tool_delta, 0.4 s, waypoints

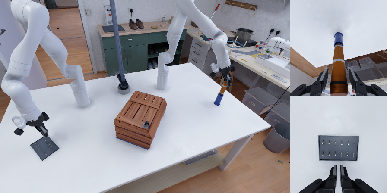R -541 711 512, 0 100 0, -80 -1 60, 7. L 594 593 889, 47 88 -1, 2 0 100, 50. Camera 807, 2 64 77, 100 -3 0

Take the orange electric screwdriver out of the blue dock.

R500500500500500500501 L500500500500500500451
